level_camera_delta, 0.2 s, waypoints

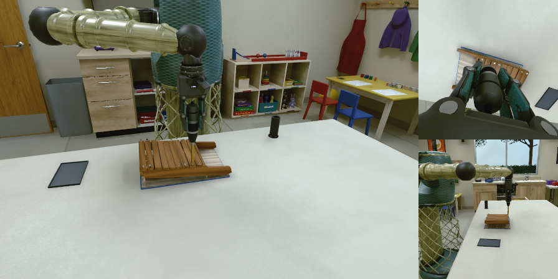R -47 301 721, 0 100 0, -97 0 -25, 35. Base. Camera 517, 1 45 89, 100 -2 0

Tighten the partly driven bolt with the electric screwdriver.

R500499500500500500490 B500500500
